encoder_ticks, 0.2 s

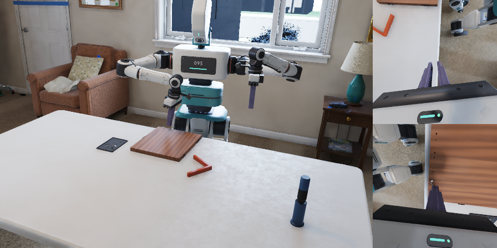R joints 90 29 -98 118 -89 92 12, 332 -118 64, -9 -16 -98, 97 -23 -5, 0. L joints 92 66 -67 113 -79 112 -41, 389 320 235, 0 0 -100, -100 0 0, 16. Torso joints 298. Base. Camera 2025 326 767, -91 -19 -37, -21 98 3
3068,2376,929,3388,1032,3094,2187,0,3093,2798,1289,3330,1147,3328,1582,16,298,0,0,2048

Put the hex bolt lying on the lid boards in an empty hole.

3067,2426,932,3435,998,3071,2019,0,3093,2798,1289,3330,1147,3328,1583,16,298,0,0,2048
